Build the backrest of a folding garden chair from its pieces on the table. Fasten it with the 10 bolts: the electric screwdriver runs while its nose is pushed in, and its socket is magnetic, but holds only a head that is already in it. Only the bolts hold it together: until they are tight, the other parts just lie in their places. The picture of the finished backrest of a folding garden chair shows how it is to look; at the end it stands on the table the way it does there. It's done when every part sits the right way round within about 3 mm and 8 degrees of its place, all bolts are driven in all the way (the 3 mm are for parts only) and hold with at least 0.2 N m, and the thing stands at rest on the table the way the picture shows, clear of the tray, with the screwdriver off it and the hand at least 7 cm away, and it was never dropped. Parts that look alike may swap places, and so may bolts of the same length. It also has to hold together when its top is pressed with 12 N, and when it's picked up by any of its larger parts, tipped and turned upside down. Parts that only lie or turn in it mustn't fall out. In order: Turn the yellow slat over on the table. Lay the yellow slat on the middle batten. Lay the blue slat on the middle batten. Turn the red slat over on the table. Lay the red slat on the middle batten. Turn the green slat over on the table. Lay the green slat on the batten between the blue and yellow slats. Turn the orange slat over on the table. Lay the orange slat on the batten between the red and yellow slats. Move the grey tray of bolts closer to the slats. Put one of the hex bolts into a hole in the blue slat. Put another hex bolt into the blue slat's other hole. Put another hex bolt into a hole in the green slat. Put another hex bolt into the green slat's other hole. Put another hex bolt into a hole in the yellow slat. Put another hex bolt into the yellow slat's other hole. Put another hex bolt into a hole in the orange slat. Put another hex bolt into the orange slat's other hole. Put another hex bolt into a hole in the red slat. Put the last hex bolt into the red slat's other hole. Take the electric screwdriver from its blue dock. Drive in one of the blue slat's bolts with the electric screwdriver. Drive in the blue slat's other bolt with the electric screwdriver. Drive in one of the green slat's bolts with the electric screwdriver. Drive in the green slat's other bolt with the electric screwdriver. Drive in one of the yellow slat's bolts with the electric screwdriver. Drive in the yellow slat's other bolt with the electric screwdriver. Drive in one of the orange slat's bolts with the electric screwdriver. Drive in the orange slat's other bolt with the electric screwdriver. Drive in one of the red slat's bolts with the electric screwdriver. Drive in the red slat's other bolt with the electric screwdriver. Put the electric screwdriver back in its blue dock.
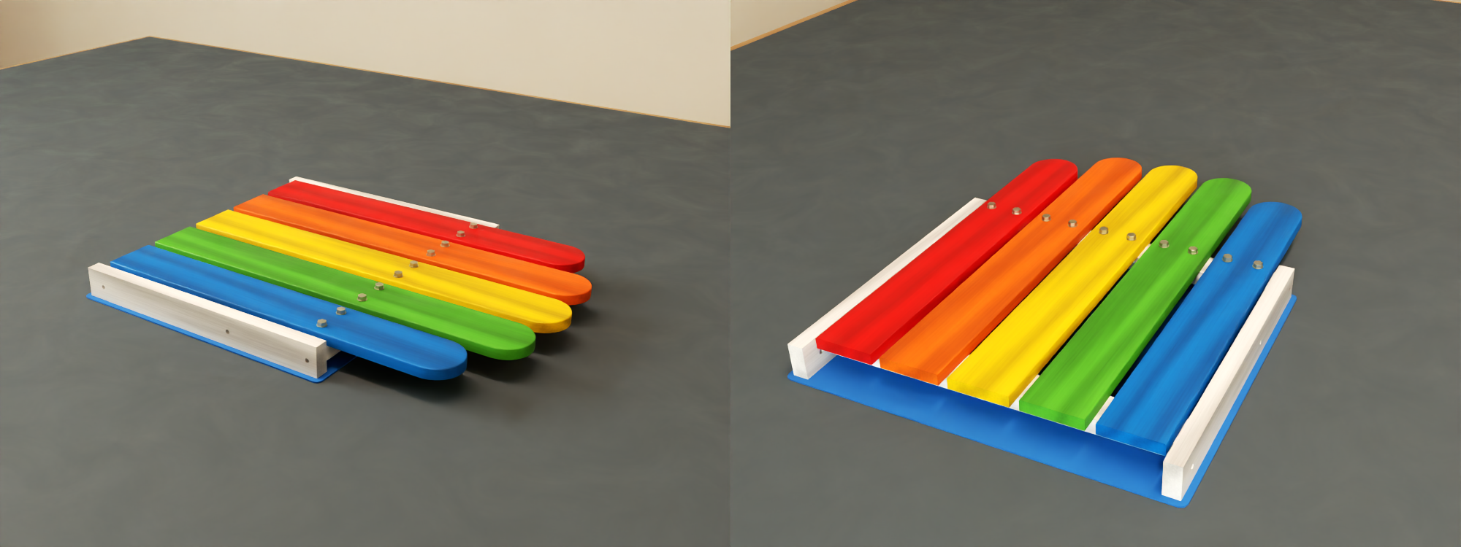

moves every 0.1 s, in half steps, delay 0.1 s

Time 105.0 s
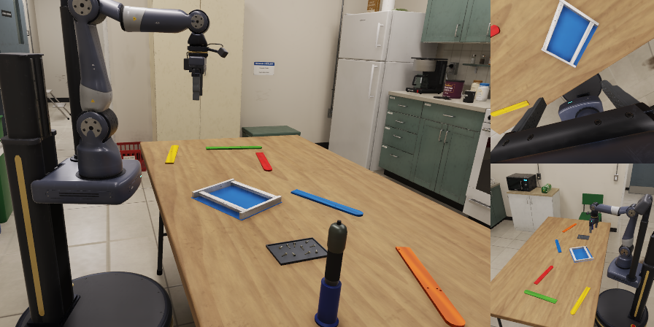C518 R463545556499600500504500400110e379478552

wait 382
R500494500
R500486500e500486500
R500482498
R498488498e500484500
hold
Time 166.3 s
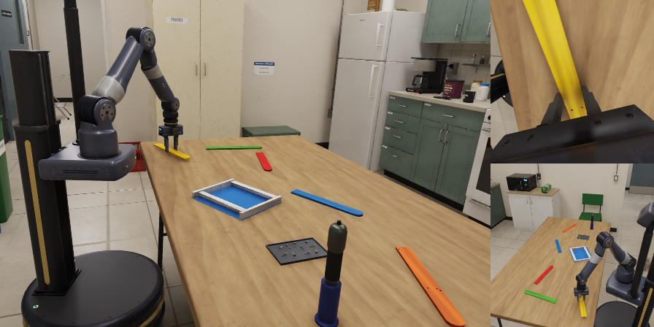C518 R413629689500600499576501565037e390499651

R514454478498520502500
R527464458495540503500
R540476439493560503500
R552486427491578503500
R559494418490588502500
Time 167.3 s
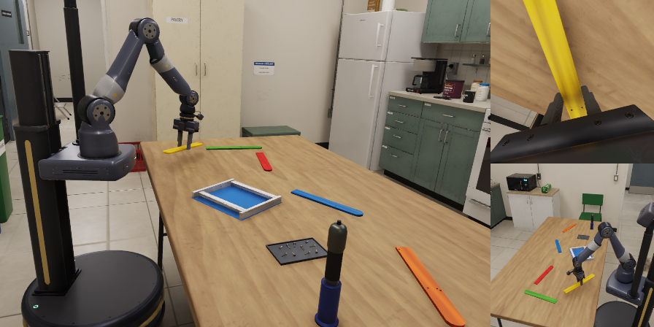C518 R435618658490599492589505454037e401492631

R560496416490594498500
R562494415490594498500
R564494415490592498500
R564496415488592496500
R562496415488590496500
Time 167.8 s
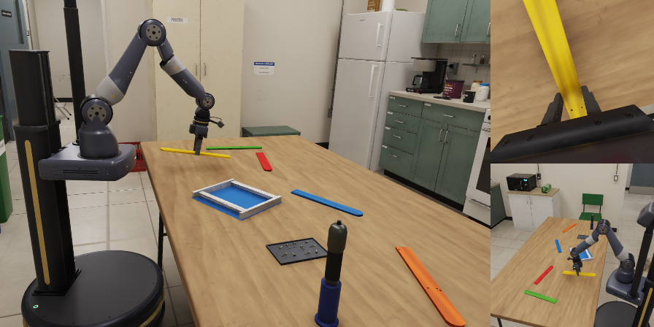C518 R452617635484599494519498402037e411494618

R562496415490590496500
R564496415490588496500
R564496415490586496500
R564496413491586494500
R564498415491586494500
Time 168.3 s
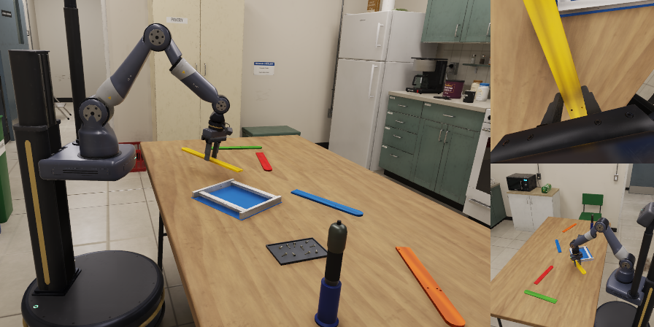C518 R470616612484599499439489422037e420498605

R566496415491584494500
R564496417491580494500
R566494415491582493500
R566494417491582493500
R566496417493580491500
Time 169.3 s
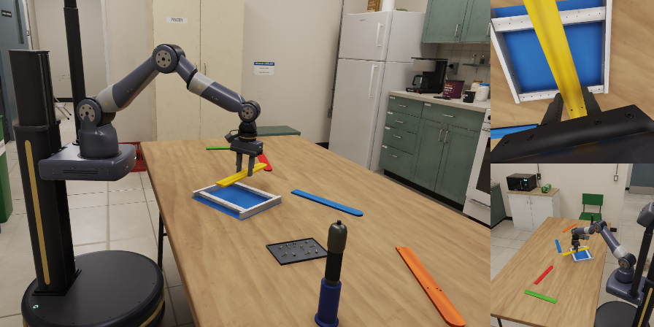C518 R505615567497600501417497556037e434516582

R510530485499512496500
R501530494498506498500
R498526500
R498518502
R498510502
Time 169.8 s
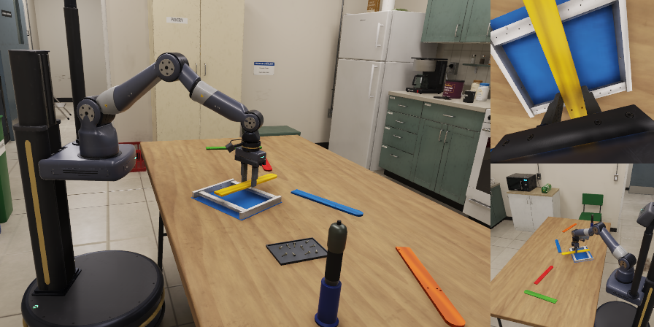C518 R508623562499600500427499568037e437522579

hold
hold
R498498500
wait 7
R498502500
R498508500
R496512499
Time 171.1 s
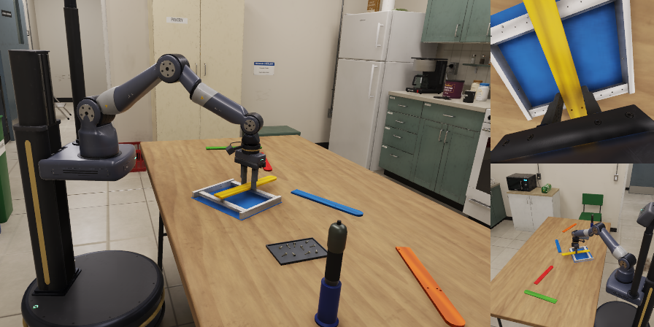C518 R508625562499600500426499568037e438523579

R496510499
R498508500
R500506500
R498504500
R498502500
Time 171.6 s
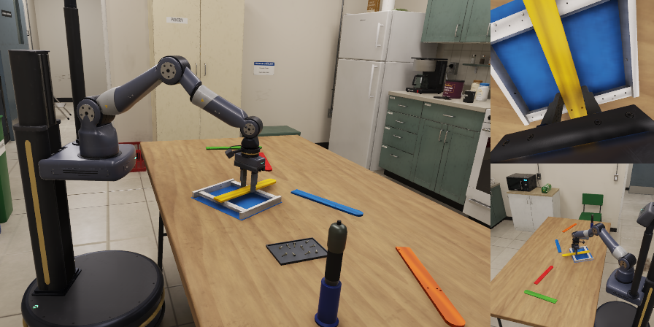C518 R508628562499600500426499568037e438525579

hold
hold
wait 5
R498500502500500500515
R498500502500500500505
R498498500
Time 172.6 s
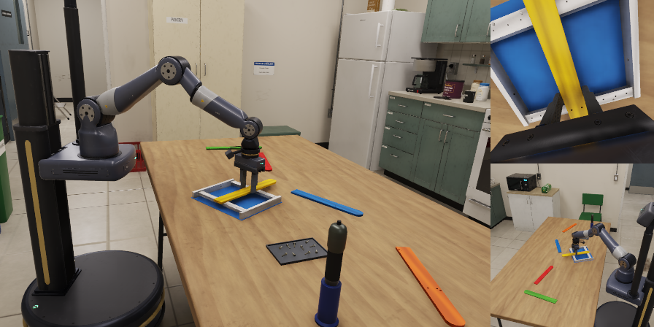C518 R508628563499600500427499568044e438525579

hold
R498494500
R498484500
R498478500
R498484500
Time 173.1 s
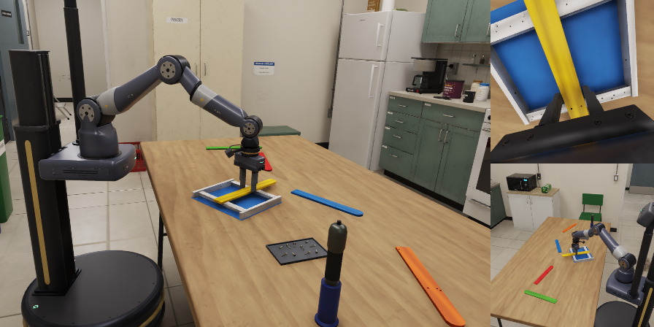C518 R508626562499600500427499568042e438524579

hold
R500498500
R500498500500500500486
hold
hold
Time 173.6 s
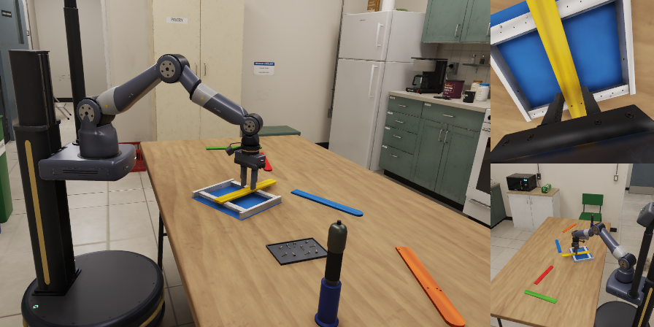C518 R508625562499600500427499568032e438523579

hold
R498498500500500500490
R498502500
R498504500
R498506500
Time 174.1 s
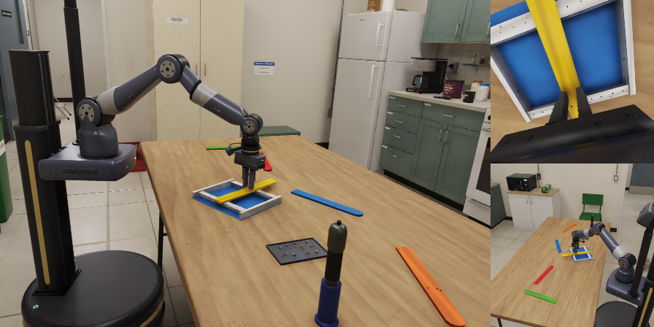C518 R508626562499600500427499568018e438523579

R498504500
R498504500
R498504500
hold
hold
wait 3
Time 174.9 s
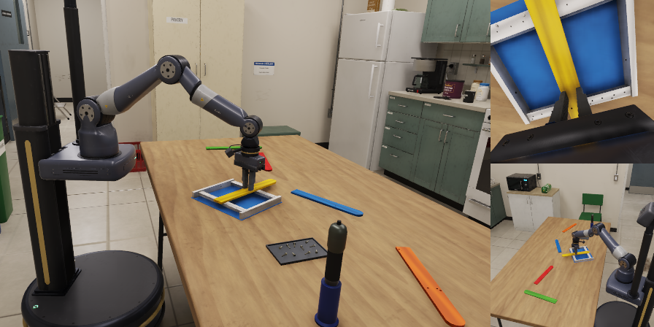C518 R508627562499600500427499568018e438524579

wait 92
R498496500
R498488500
R500474500
R500464500
R498462500
R498462500
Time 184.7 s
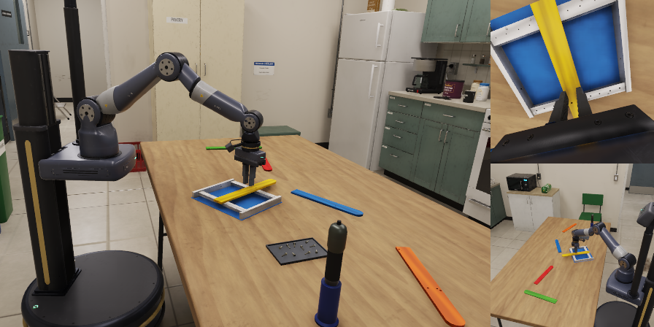C518 R508621562499600500427499568018e437522579

R498470500
R498482500
R498492500
hold
hold
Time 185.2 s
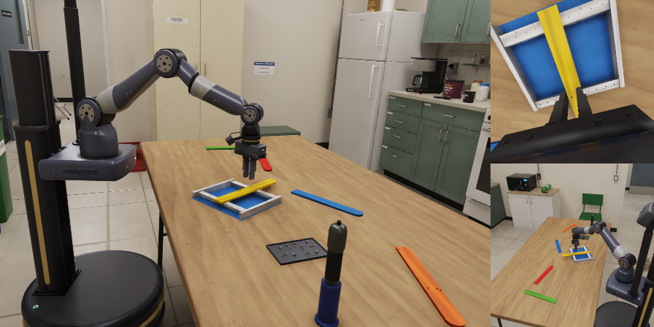C518 R508616562499600500427499568018e435519580

R498498500
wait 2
B502500500
B510498500
B522495500
B535492500
B546489500
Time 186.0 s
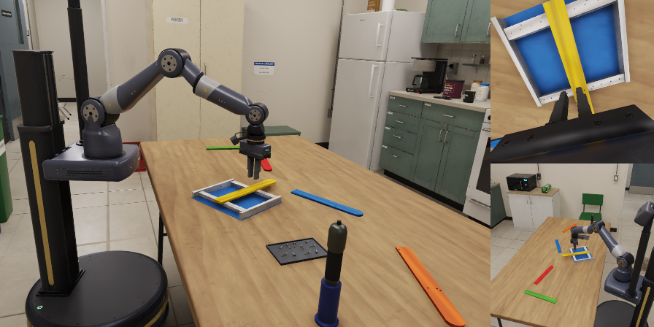C518 R514616561499600500427499568018e440519579

B554487500
B558486500
B559486500
B559487500
B553488500
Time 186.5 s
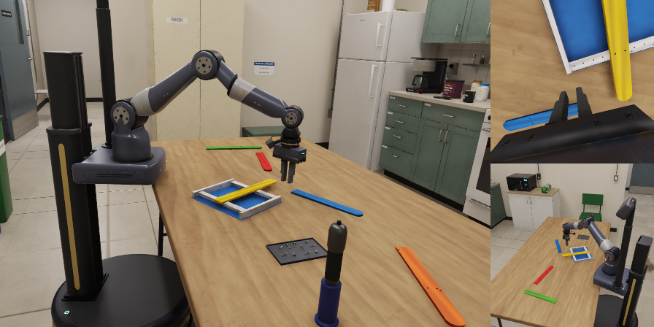C518 R546616555499600500427499568018e469519573

B546489501
B536492501
B525495500
B512497499
hold
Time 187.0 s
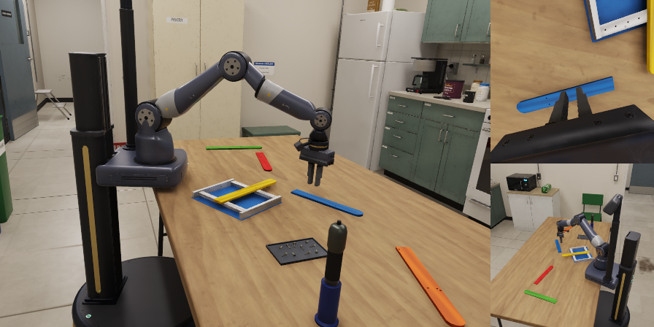C518 R566616552499600500426499568018e492518569

hold
hold
hold
hold
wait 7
R498492500
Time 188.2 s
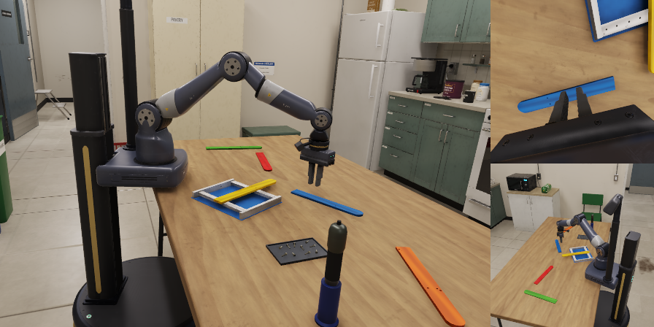C518 R566616551499600500427499568018e493519569

R498484500500498500500
R500474500500494500500
R502470500500486500505
R502476500500468500500
R502484500500450500500
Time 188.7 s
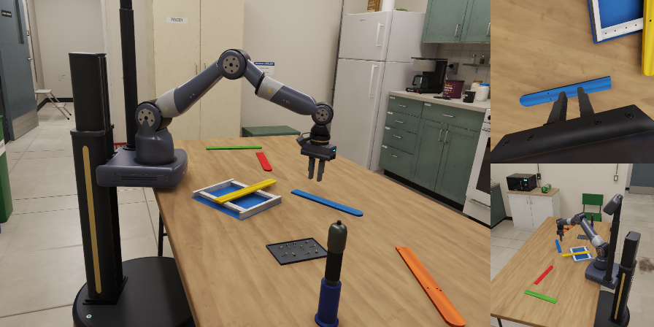C518 R566611551499600500421499561023e492517569

R504494501500432500500
R506502501500418500503
R506508501500414500500
R506508499500412500500
R506508499502408500500
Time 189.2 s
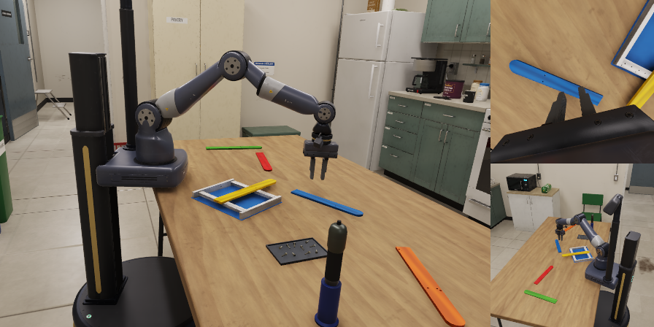C518 R568611552499600500400499495026e492518569

R506510499502408500506
R506510501500408500500
R506510501500410500500
R506508501500410500500
R506508499500410500505
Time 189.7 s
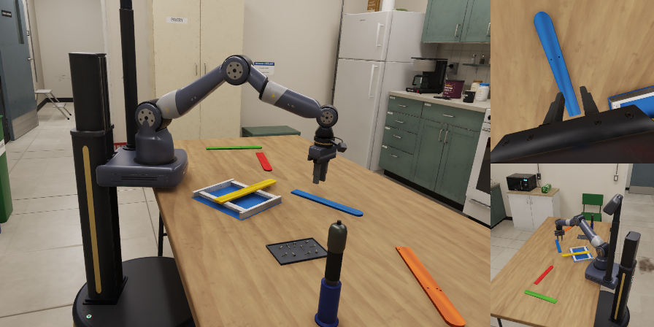C518 R570614552498600500439499421032e495521569

R506510501500410500500
R506510501502410500503
R506508501502410500500
R506508499500412498503
R506510501500410498500
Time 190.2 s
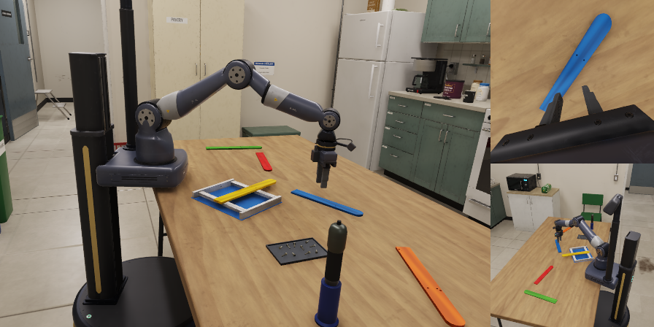C518 R572616552498600500521500402043e496525569

R506510501500410500503
R508510501500410500500
R508508501500412500503
R506510501500412500500
R506508501500410498503
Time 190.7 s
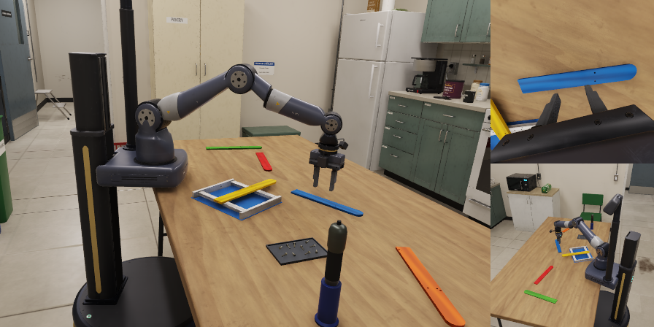C518 R575620552499600500587501451049e498528569

R506508501502408498500
R506510499500410500503
R506510499500410500500
R506508501500414500500
R506508501500422498500
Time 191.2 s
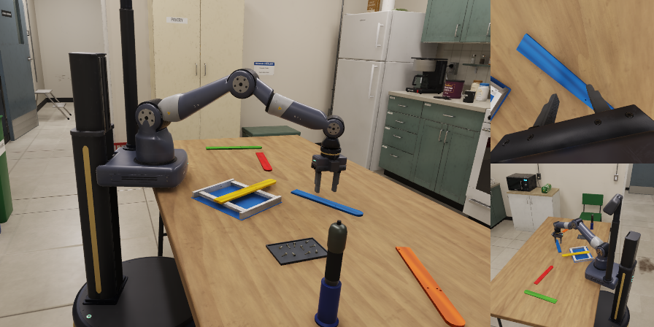C518 R577622552499600500594501533055e500532569

R504506501500434498503
R502502498500454500500
R502502498500472500500
R500500500500486500500
hold
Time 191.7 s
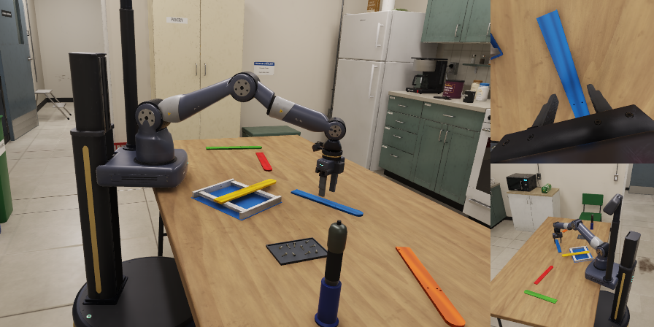C518 R578624552499600500569500573058e501535569

hold
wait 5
R498500500500500498497
R498504500
R498510500500500500491
R498522500
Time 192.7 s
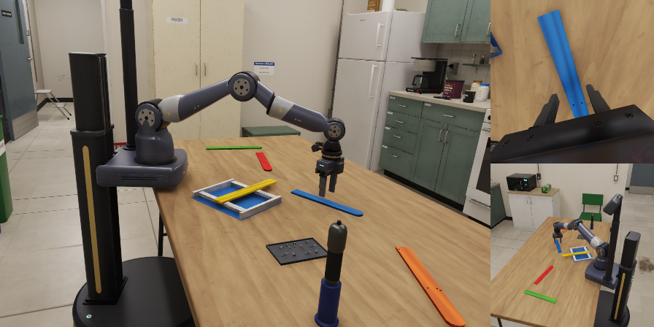C518 R578625552500600500568500573055e501535569

R498532500
R498530500500502500500
R500522500
R498516500
R498510502
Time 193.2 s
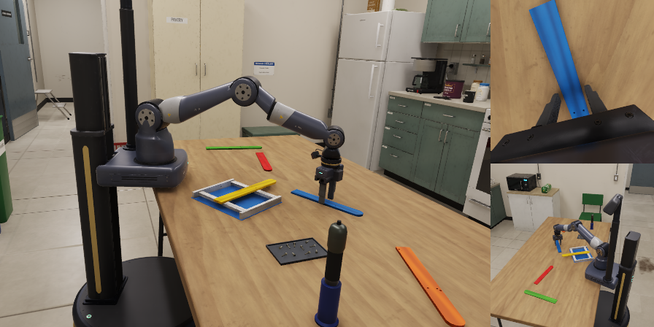C518 R578632552499600500569500572049e502539568

R498504500
hold
hold
R498498500500500500481
hold
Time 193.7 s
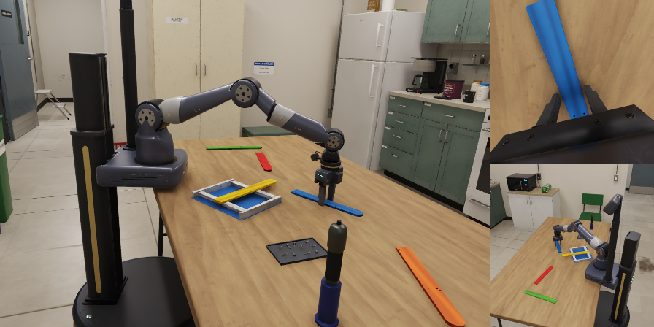C518 R578633552499600501569500572049e502540568

hold
hold
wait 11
R498494500
R498486500
R498472500
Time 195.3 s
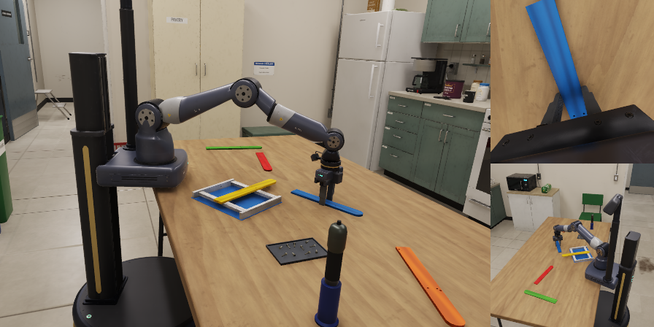C518 R578633552499600500569500572037e502540568

R498460502
R496454501500506500500
R494454499500514500500
R486462498500532502500
R476470496500550502500
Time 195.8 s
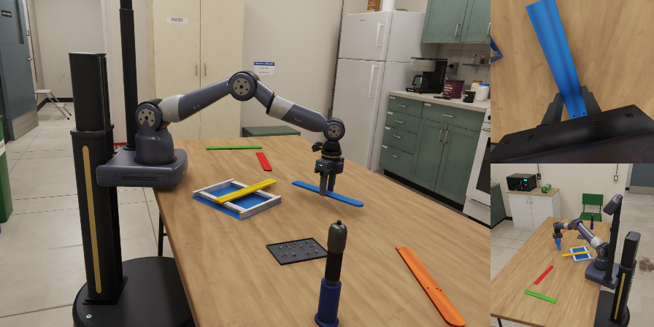C518 R577623552500600500572500569037e500533569

R468482497500568502500
R462488496500582502500
R460494494499588504500
R460494494499588504500
R460494496498590502500
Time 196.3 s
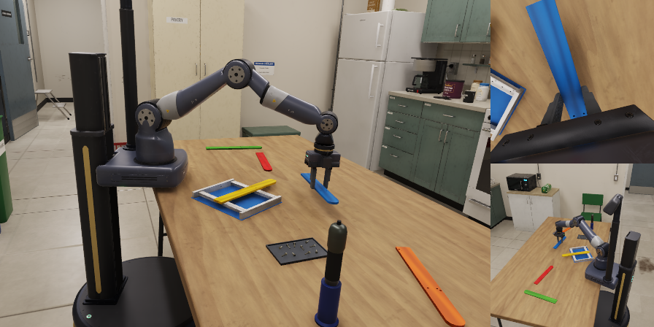C518 R569619551497600501600502509037e496524568

R460494496498590502500
R460494496498592502500
R460494496498592502500
R460494496498592502500
R460496494498592502500
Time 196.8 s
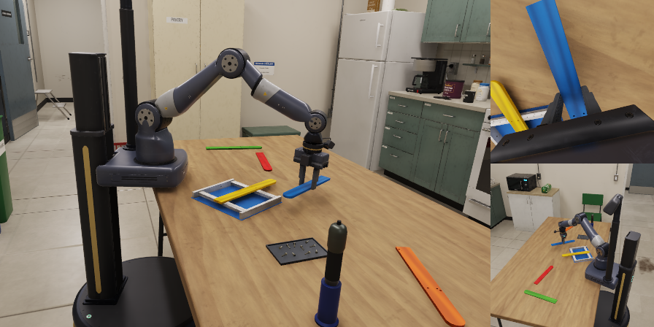C518 R559618550496600501572503431037e490515568

R460496494498592502500
R462494494496592501500
R462492496496592501500
R460494496498590502500
R460496496498590500500
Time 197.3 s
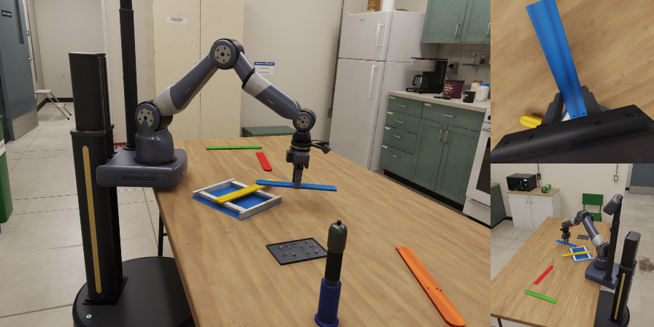C518 R548617548496600500492500400037e485508567

R462496494496592499500
R462494494498592500500
R462494494498592500500
R460494496498592500500
R460494496496592499500
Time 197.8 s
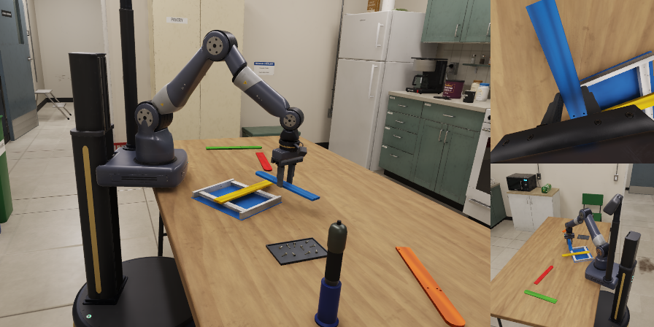C518 R538616547496600501419498442037e479502567

R460494494498592500500
R460494494498594500500
R462496496498592500500
R466498497498586498500
R470504495498572498500
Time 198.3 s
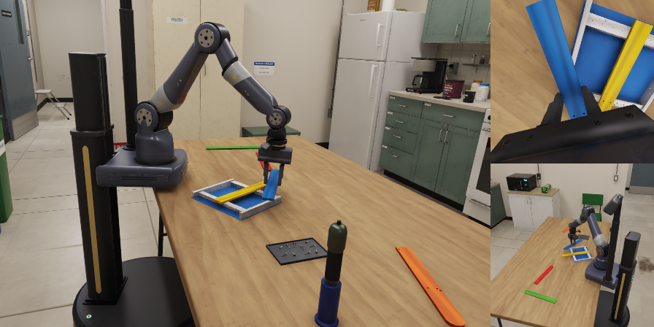C518 R528615546498600501404497526037e472497566

R474512496498560500500
R484522498500538500500
R492530499500518500500
R496530499500508500500
R498528502
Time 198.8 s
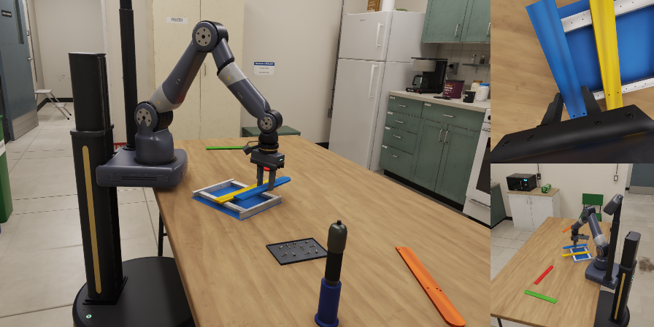C518 R522620545499600500426499567037e472497565

R498520500
R498514500
hold
hold
hold
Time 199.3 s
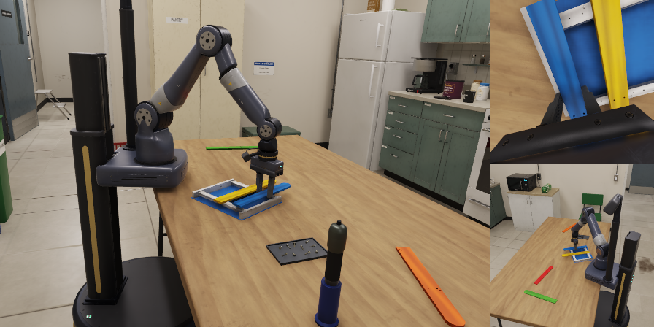C518 R522625545498600501427498568037e475499564

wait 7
R500502500
R500504500
R500506500
R498508498500502498500
R498508498
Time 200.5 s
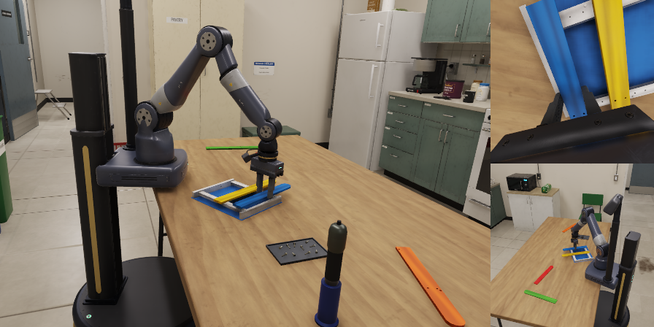C518 R522626545498600501426499568037e475500564

R498506500
hold
R500500500
hold
hold
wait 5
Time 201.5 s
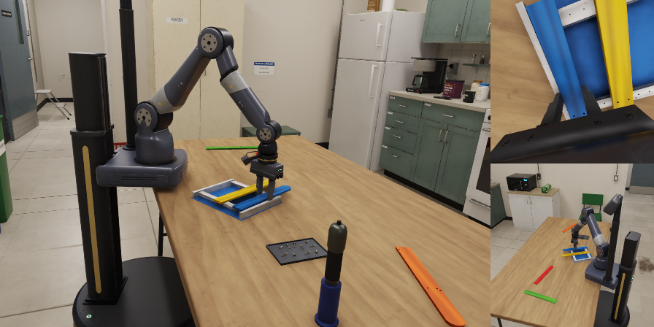C518 R522627545499600501427499568037e476501563

hold
hold
hold
R498500500
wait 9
R496500499
hold
hold
R498500502
hold
hold
hold
hold
hold
hold
R498500500500500502514
R498500500500500502505
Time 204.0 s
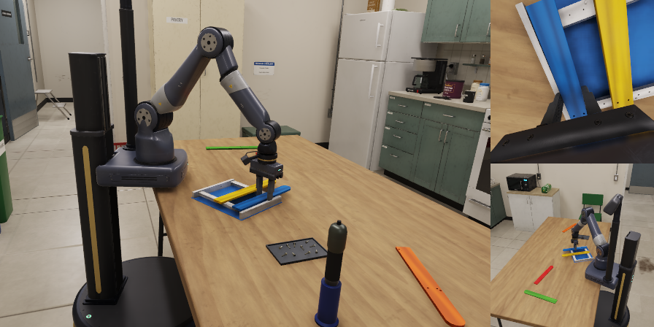C518 R522627545500600500427499568037e476501563

hold
R500496500
R498488500
R498486500
R498490500
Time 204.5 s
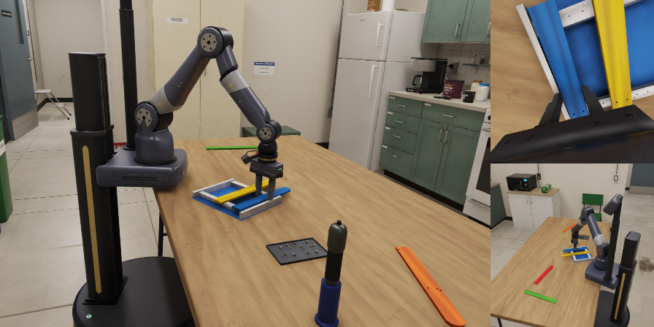C518 R522626545499600500427499568042e475500564

hold
hold
R500500500500500500486
hold
hold
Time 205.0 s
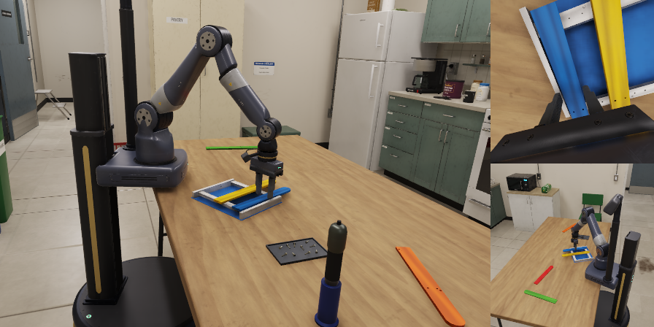C518 R522625545499600500427499568038e475500564

R498498500
R498498500500500498490
R498502500
R498504500500500500500
R498506500
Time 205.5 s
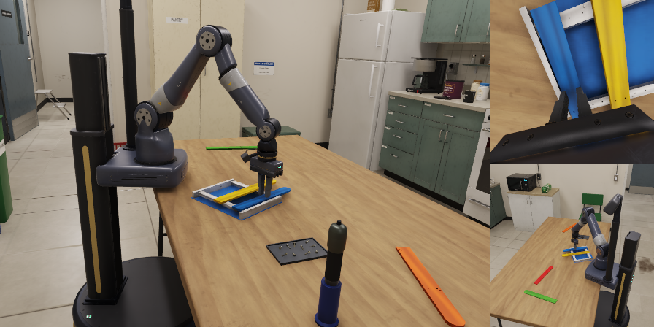C518 R522626545499600500427499568018e475500564

R498506500
R500506500
R500506500
hold
hold
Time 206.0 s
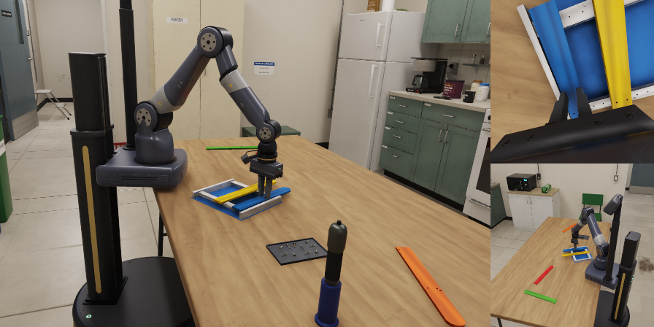C518 R522627545499600500427499568018e475500563

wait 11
R498502500
R496498497
R486494486
R472492471
R462496460
R457498453
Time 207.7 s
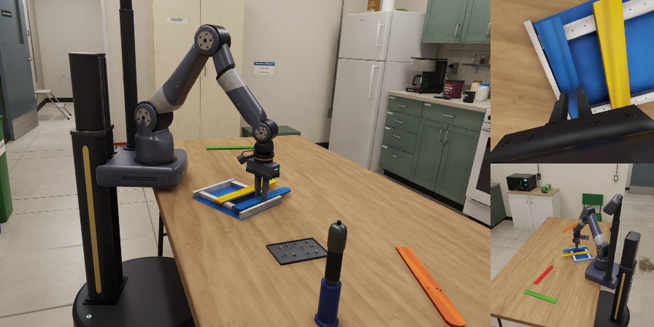C518 R518626540499600500427499568018e473499562

R453498450
R453500448
R462502458
R471502467
R483504479
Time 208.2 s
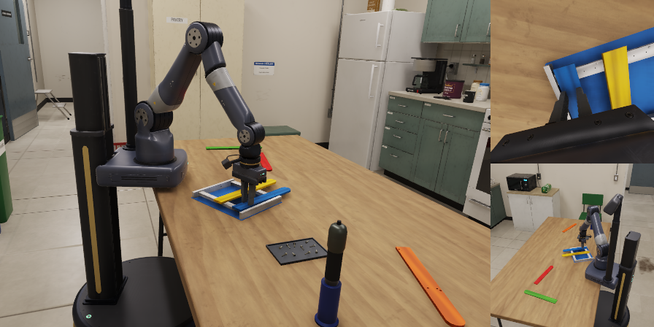C518 R507626528499600501427499568018e467498554

R491506491
R498506498
hold
R500506498
R501506496
hold
